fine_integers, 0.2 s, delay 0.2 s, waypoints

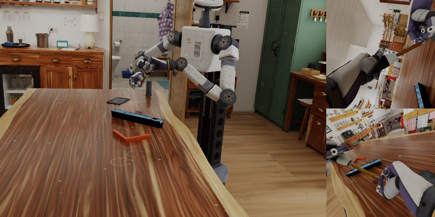R 467 -101 125, 12 83 -54, 99 -15 -1, 0, tips 18 41 106, 19 53 108, 7 45 62, -10 43 57, -22 42 51. L 539 12 240, 83 -15 -53, -21 81 -55, 0, tips 66 -96 78, 21 -32 81, 5 -27 67, -11 -25 59, -27 -27 55. Base. Camera 1687 1488 574, -64 -72 -28, -76 65 5
46712,-10116,12469,-17537,-15049,-9532,0,1776,4085,10592,1892,5322,10765,678,4505,6250,-1022,4276,5654,-2182,4203,5137,53933,1215,24013,-5666,21038,-5107,0,6616,-9568,7800,2061,-3226,8075,550,-2711,6687,-1080,-2548,5926,-2680,-2716,5451,0,0,0

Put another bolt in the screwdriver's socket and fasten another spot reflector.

47013,-9879,12554,-17717,-14748,-9725,27,1853,4628,10285,1992,4727,10372,679,4508,6243,-1028,4276,5712,-2104,4118,5281,53850,1173,24035,-5621,21064,-5022,0,6452,-9521,8002,2066,-3191,7661,521,-3014,6087,-1156,-2888,5530,-2622,-2772,5310,-2,6,0
